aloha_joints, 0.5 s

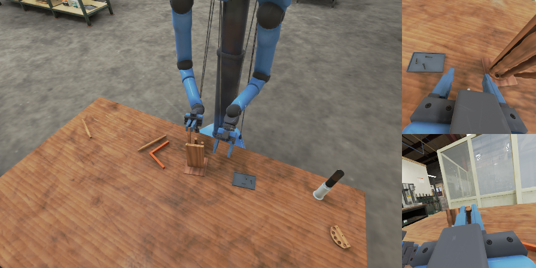R joints -42 -11 83 -143 -46 142, 473 6 957, 92 24 32, 25 -97 0, 13. L joints -10 -20 109 -14 -43 19, 472 185 848, 77 5 -64, 5 -100 -2, 68. Torso joints 720. Base. Camera 1077 361 1724, -59 -28 -76, -43 90 -1
[-0.175, -0.341, 1.907, -0.248, -0.747, 0.337, 0.72, -0.735, -0.195, 1.446, -2.493, -0.808, 2.480, 0.14, 0.720, 0.000, 0.000, 0.000]

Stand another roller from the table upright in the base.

[-0.175, -0.341, 1.908, -0.248, -0.746, 0.337, 0.72, -0.729, -0.182, 1.408, -2.566, -0.829, 2.550, 0.00, 0.720, 0.000, 0.000, 0.000]
